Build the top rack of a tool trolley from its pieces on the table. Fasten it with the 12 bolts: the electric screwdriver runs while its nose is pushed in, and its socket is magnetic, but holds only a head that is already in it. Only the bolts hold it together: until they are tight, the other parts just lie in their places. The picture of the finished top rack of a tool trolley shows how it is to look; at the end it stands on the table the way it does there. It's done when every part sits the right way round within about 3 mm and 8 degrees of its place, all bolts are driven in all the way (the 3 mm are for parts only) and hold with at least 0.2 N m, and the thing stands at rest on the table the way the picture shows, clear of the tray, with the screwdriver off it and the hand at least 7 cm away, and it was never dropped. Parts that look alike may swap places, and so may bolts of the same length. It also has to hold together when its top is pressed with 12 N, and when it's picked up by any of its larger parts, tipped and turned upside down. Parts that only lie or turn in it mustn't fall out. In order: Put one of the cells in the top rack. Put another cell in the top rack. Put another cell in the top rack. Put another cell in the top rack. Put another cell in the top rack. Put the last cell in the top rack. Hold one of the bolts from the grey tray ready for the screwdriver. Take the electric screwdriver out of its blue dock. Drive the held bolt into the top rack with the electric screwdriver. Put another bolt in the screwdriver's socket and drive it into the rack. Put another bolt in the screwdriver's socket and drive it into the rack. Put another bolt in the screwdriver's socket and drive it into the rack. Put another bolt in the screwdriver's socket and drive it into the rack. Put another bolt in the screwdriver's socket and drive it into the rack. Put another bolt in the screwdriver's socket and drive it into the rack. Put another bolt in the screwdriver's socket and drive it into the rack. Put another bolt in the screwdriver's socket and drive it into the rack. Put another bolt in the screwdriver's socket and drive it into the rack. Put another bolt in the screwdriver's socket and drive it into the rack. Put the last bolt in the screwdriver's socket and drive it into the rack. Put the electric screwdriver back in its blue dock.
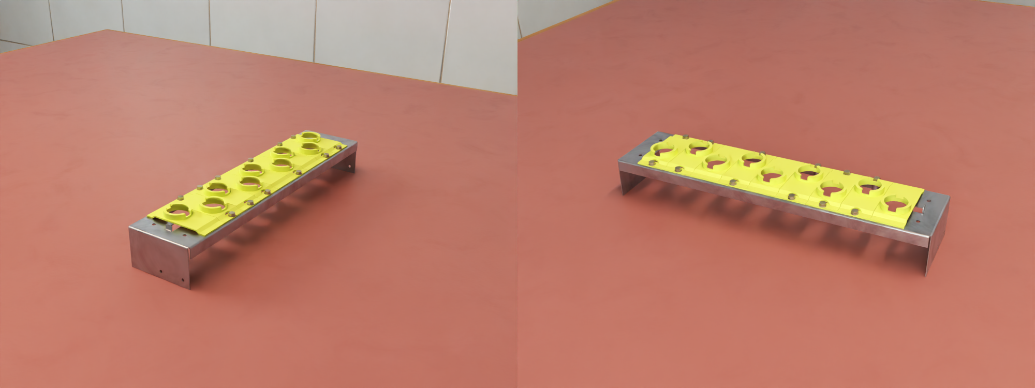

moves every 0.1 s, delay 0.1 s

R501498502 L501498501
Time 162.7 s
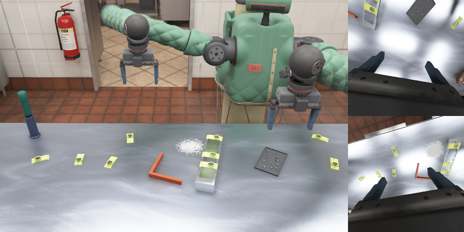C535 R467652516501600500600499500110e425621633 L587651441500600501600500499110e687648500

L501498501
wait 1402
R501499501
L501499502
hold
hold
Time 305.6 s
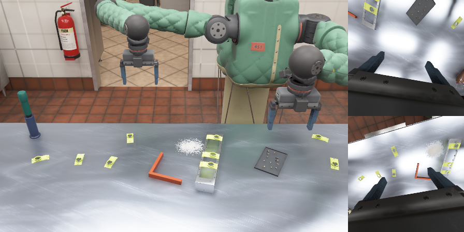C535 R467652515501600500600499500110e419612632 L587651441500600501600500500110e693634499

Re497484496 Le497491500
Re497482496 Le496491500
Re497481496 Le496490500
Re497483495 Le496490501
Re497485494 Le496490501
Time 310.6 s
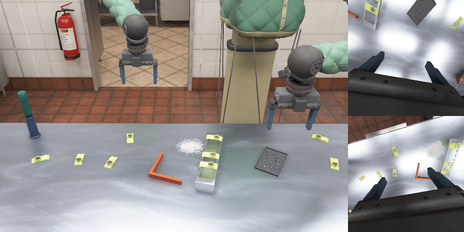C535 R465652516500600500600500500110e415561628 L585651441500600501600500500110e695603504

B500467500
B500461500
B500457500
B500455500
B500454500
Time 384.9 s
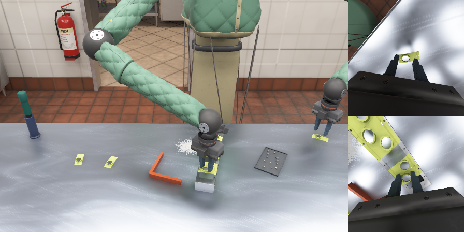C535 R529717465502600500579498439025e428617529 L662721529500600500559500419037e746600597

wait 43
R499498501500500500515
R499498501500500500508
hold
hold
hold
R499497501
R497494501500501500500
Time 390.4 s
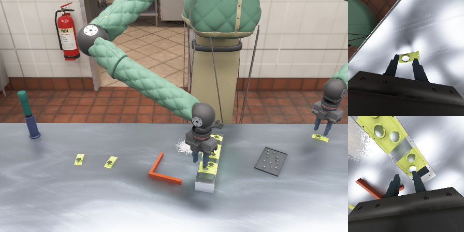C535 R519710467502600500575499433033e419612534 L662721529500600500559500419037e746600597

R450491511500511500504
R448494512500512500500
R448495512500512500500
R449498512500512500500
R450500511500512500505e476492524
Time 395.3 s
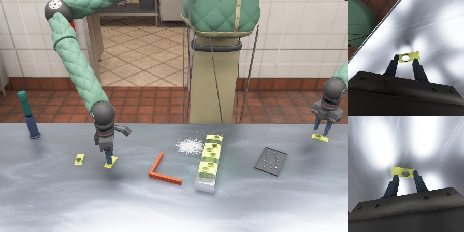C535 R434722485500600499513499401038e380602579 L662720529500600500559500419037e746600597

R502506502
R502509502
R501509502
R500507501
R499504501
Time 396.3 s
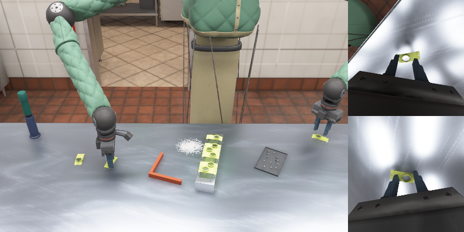C535 R435727485500600499513499401026e381605578 L662720529500600500559500419037e746600597

hold
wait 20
R500497502
R501494502499501500500
R505488501499503500500
R511483500500505500500
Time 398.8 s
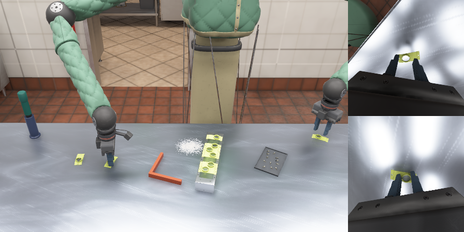C535 R435726485500600499512499401025e380604579 L662720529500600500559500419037e746600597

R522478499500510500500e504497490
R532476498500514500500
R540477496500518500500
R546480496500521499500
R549483496500522500500
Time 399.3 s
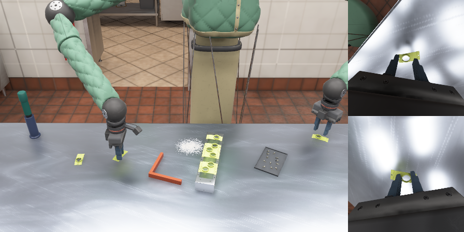C535 R450716484500600499488499401025e383604574 L662720529500600500559500419037e746600597

R550486496500523500500
R551487495500523500500e521511471
R550489496500523500500
R550490497500522500500
R552493499500523500500
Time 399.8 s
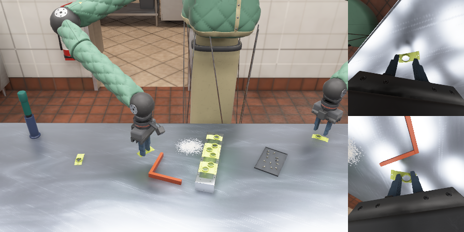C535 R476709481499600499450498414025e392609562 L662720529500600500559500419037e746599597

R551494499500523500500
R551494498500523500500
R550495499500522500500e530516473
R550496499499522499500
R550498497499523500500
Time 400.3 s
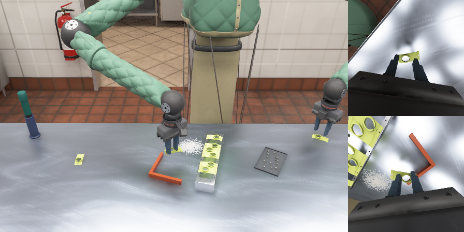C535 R502707480499600499420498440025e405617550 L662720529500600500559500419037e746599597

R549501496500523500500
R546504496500521500500
R541507497500519500500
R533510498499515500500
R524511500499511500500e524513488
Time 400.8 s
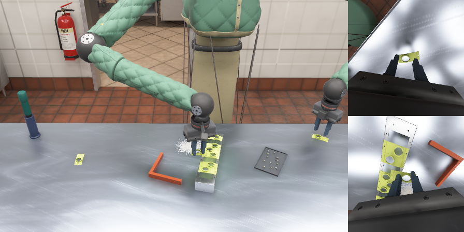C535 R526709478498600500403498474025e421628541 L662721529500600500559500419037e746599597

R513508500500506499500
R506504500500503499500
R501501500
hold
hold
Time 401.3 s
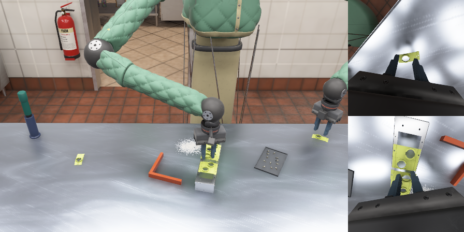C535 R532713477499600500402499482025e425630539 L662720529500600500559500419037e746599597

hold
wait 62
R499500501 L499499501
R499501501 L499502500
R500504501 L498505500
R500505500 L498509500
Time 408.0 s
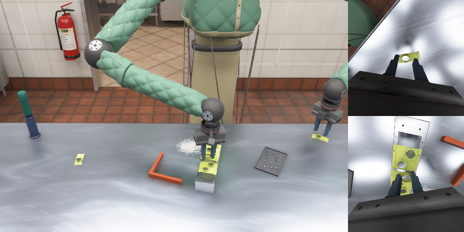C535 R532714477499600500402499482025e425630539 L662722529500600500559500419037e746600596

R499506500500500501500 L499510500
R499504500 L499508500
R500503500 L499506500
R500501501 L499503501
R499500502 L499501501
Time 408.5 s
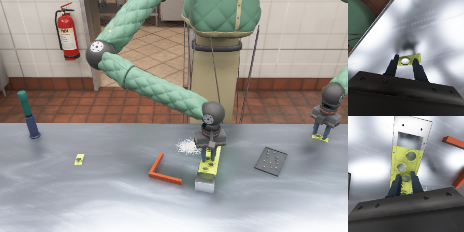C535 R532716477498600500402498482025e426631539 L662726528500600500559500419037e745603595

R499500503
R500500503
hold
hold
hold
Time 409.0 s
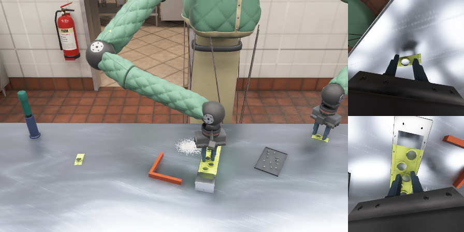C535 R532716477497600500402497482025e426631539 L662726528501600500559500419037e745603595

L499499501500500500482
hold
hold
hold
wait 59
R499499501500500499514
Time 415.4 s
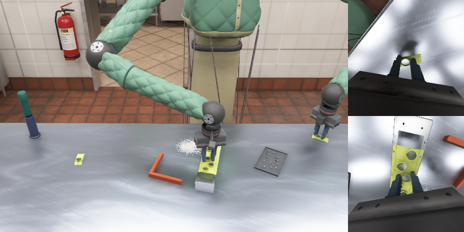C535 R532716477498600500402498482025e426631539 L662726528501600500559500419025e745603595

R499499501500500499508
hold
R500499501
hold
hold
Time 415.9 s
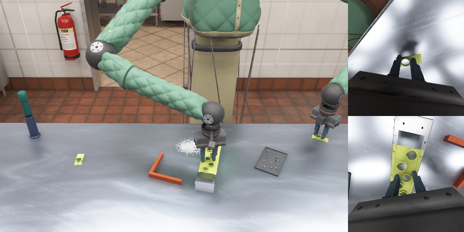C535 R532717478498600500402498482033e426632539 L662726528501600500559500419025e745603595

hold
R499498501 L499498501
R499496501 L499496501
R495492501499499500500 L496491500
R490487502499498500500 L491486499
R479483503500496500500 L482481498500499500500
R468479503500494500500 L472477497500498500500
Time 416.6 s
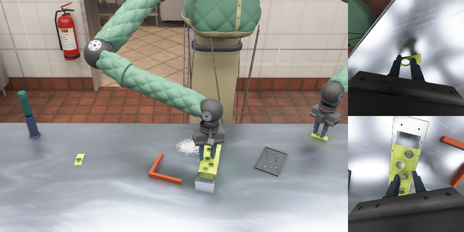C535 R528712478498600499402498479033e422629541 L659722528500600500559500419025e745602594

R459480504500491500500 L463477495500497500500
R454484505500490500500 L457480495500496500500
R450489506501489500500 L453482494500496500500e483517468
R447492505501489500505e469480520 L451484493500497500500
R444493505500488500500 L450485493500497500500
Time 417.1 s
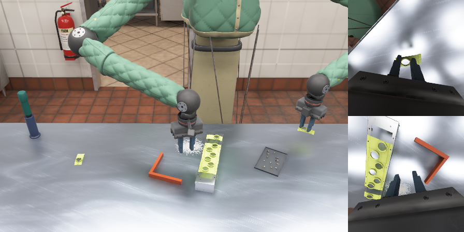C535 R505705480498600499408498462033e405619551 L637712524500600500564500423025e738609582

R445494505500488500500 L451487493500497500500
R447497507500489500497 L452489493500496500500
R445498506500489500500 L450490493500496500500
R445500506500488500500 L451491493500497500500
R445500506500488500500 L451491492499497500500e466519463
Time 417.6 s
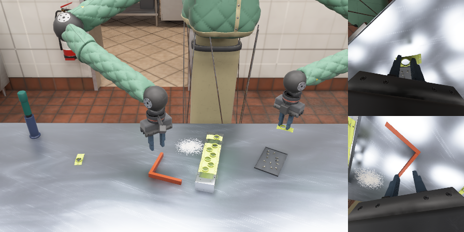C535 R479704482499600499416498445035e392611563 L614707521500600500568500427025e728617569

R446500506500489500500 L452491493499497500500
R446500505500489500500e484484521 L452493494500496500500
R447501505500489500500 L452495494500496500500
R448502506500488500504 L452495494500497500500
R449505508500488501500 L452497494500497500500
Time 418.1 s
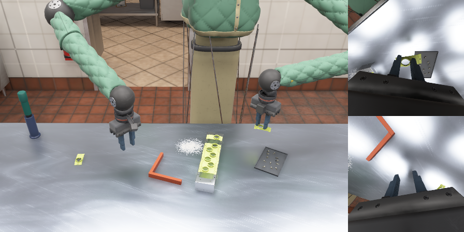C535 R448706485500600499431499427035e379601580 L586704516501600500573500432025e707629549

R447506507500488501500 L450497494500496501500
R448507506500489500500 L450499493499496501500e454517471
R448508505500489500500e493494512 L450499493499497500500
R451510505500489500500 L451501493500497500500
R450510503500488500500 L451504494500496500500
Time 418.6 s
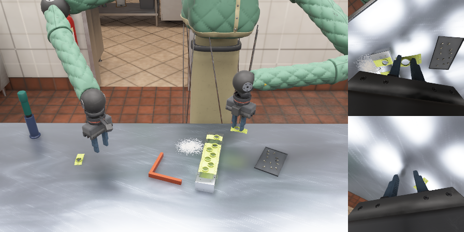C535 R421710487500600499447499415039e374596590 L560704512501600500577500437025e684637536

R454514504500489500500 L455509495
R457515504500490501503 L459511495499497501500
R467515504499492501500 L468512495499497501500
R476514504499494500500 L476511496
R487511504500497500497 L486508497
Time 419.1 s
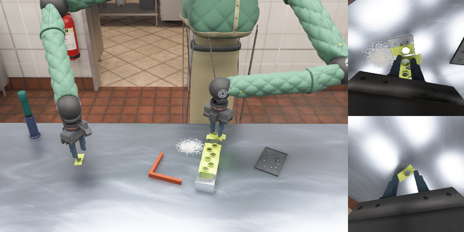C535 R402718489500600499461499408042e373596594 L541709509501600500580500441025e667644532

R493506502 L493505498
R498501500500499501500 L498502499
R500499501499499501506 L500500501500499500500
R501498501499500500514
hold
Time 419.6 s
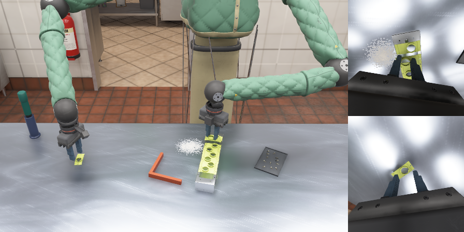C535 R399721489500600498464498407038e373597594 L538712509500600500581500441025e663646531

hold
R501498501500500500485
hold
hold
hold
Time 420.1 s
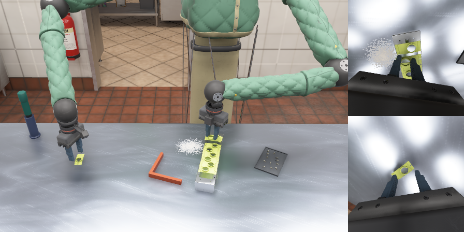C535 R399721489500600498463499407038e373597594 L538712509500600500581500441025e663646531

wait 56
R501499501 L501499501
R502501501 L502501500e496498497
R502503502 L503503500
R502507502 L503505500
R502509503 L503507502
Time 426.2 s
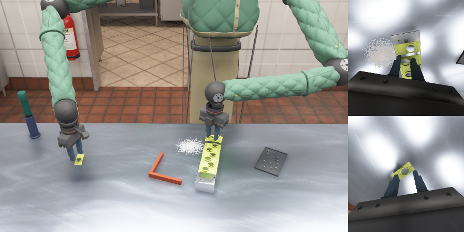C535 R399723489500600498463498407038e373598593 L539713508500600500581500441025e663646531

R502509502 L503506502
R501507502 L502503502
R501503501 L501501501
R501501501 L500501501
L501500500
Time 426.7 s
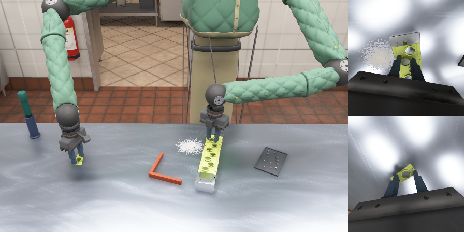C535 R400727490500600498463499407038e374600592 L539716509501600500581499441025e663646532

L500500500
hold
L500499500
hold
R501499501499500500481 L501499499
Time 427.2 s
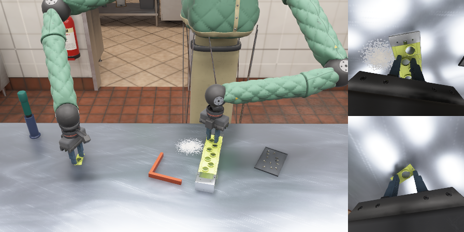C535 R400727490500600499463499407038e374600592 L539716508501600500581500441025e663647532

hold
hold
hold
hold
R501499500
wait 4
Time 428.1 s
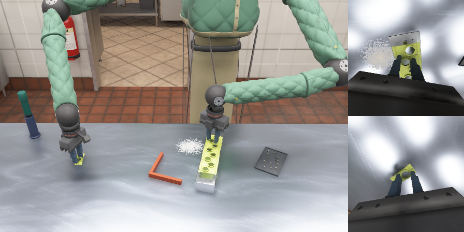C535 R400727490500600498463498407025e374600593 L539716508501600500581500441025e663646532

hold
hold
hold
hold
hold
hold
hold
hold
hold
hold
hold
hold
hold
hold
hold
hold
hold
hold
hold
hold
hold
hold
hold
hold
hold
hold
hold
hold
hold
hold
hold
hold
hold
hold
hold
hold
hold
hold
hold
hold
L500499501
hold
hold
L500499501
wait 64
L501499501500500500514
L501499501500500500508
hold
hold
hold
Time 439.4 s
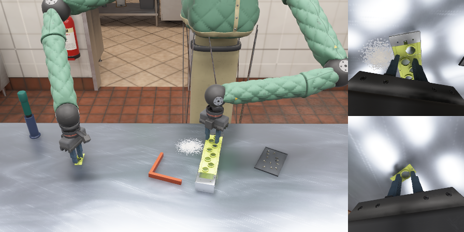C535 R400727490500600498463498407025e374600593 L539716508501600500581500441033e663647532

hold
R501498501 L500498501
R501496501 L501496501
R504492500500499500500 L504493500500498500500
R508485499500498500500 L509489498500494500500
R516479497500496500500e502497491 L517487495500488500497
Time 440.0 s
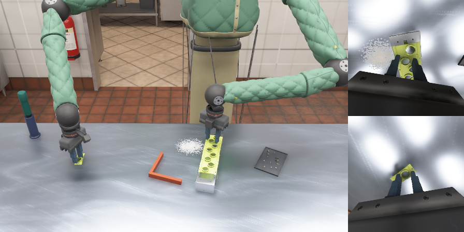C535 R400726489500600498464498407025e373599593 L540714508501600500582500443033e664646532

R526476494500493500500 L526485491500480500507
R536476491500490500500 L534487487500471500504e523500512
R543479489500488500500 L539490485499465500500
R546481488500487500500 L542495484499462500490
R547484489500486500500 L543499485500461500500
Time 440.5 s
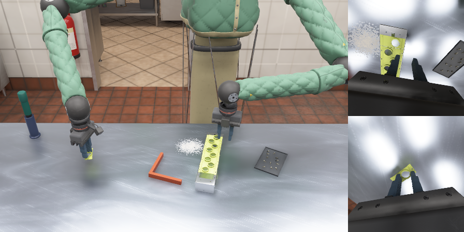C535 R416715485500600498479498402025e375598588 L555709502500600500599500485026e678647540

R547485489500486500500 L543501484500460500500e524506520
R549487488500486500500 L543503484500460500500
R549488488500487501500 L543505485500461500495
R550489488500486500500e519509467 L544506485500461500500
R549490487500486500500 L544508486499461500497
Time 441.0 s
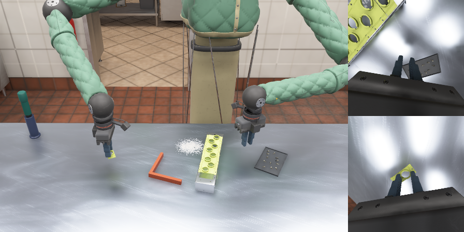C535 R441709479500600498504498400025e381601576 L577711493500600501585500553018e691650552

R550490487500486500500 L543509485499460500500
R551492488500486500500 L541512485500461500497e512508518
R549492488500487500500 L538514485500464500500
R549494487500486500500 L534516487500468499500
R549495488500486500500e528508464 L526515491499475500500
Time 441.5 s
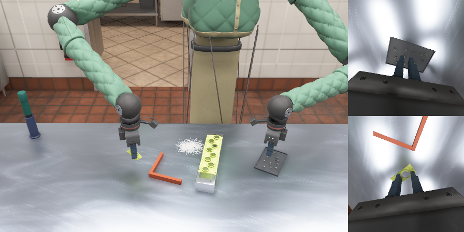C535 R466705471501600498528498404025e391605561 L597717485499600501532500595012e698653563

R549497490500487500500 L518511495499484500500
R549496490500487500500 L510508498499491500500
R550497489500487500500 L504504500500496500503
R550497488500486500500
R550499488500486500500
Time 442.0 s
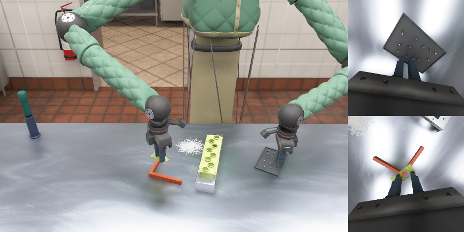C535 R488704466501600499548499412025e401608549 L604722482499600500511500599012e699655566

R549500488499487500500 L501499501500501500495
R549502488499487500500
R549504488500486500500
R546506489500487500500
R542509491500489500500
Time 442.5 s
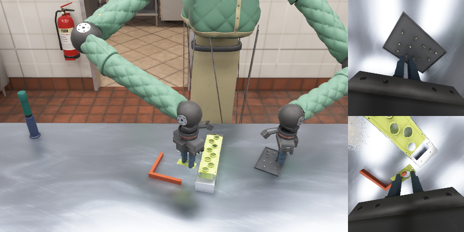C535 R516706458501600500570499429025e423613532 L604722482499600500512500599010e699655566

R533511493499491500500
R524511496499493500500 L499498501
R516509498499495500500
R508506499
R503502500500499500500e511502494
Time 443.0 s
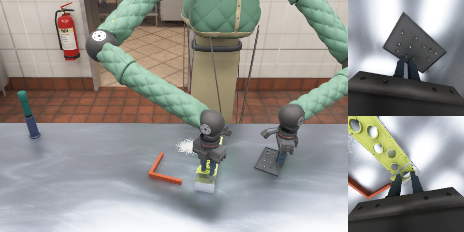C535 R530712455501600499579499438025e433617527 L604722482499600500512500599010e699655566

hold
R500498500
hold
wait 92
R499499501
R498502501 L499498500499504500500
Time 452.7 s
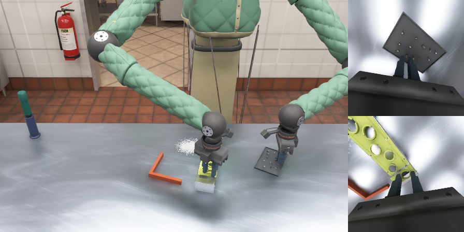C535 R531713455501600499579499439025e434616526 L604722482499600500512500599010e699655566

R497505501 L499496500499509500500
R497506501 L498494501500516500500e499491488
R498506500500500499500 L497493501500524500500
R499504501 L495493500500531500500
R499503502 L494493500500535500500
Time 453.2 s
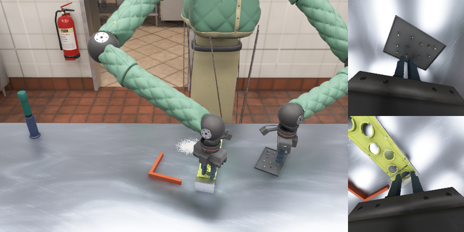C535 R530716454502600500579499439025e434618527 L603720482499600500539500592010e700651562

L493493500500537500500
L493494499500538500500e496486482
R500499502 L492495500500538500500
L492495499500538500500
L491496499500538500500
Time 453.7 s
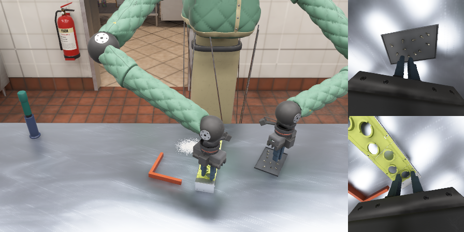C535 R530717455502600500579498439025e434618527 L600718482499600500587500548010e701644556

L491497499500538500500e493489482
L491498499500537500500
L491498499500537500500
L491499499500537500500
L491499498500537500500
